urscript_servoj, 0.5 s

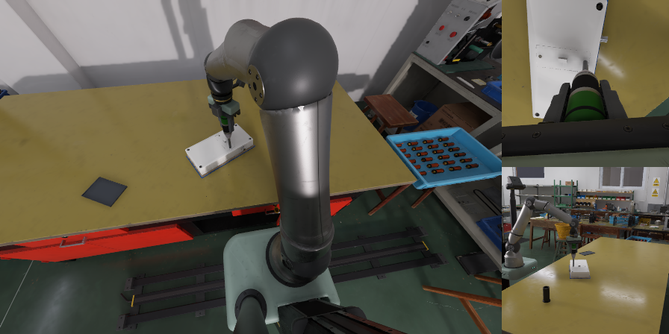R joints -24 20 -8 99 3 62 63, 513 151 180, 0 0 -100, -75 -66 0, 37. Torso joints 404. Base. Camera 2 138 643, 55 -9 -83, -16 -99 0
servoj([-0.4154, 0.3408, -0.1343, 1.7242, 0.0554, 1.0831, 1.1067])
rq_move(170)
set_torso([0.404])
set_base([0.000, 0.000, 0.0000])

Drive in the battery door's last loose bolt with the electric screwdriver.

servoj([-0.4153, 0.3464, -0.1341, 1.7311, 0.0563, 1.0707, 1.1066])
rq_move(253)
set_base([0.000, 0.000, 0.0001])
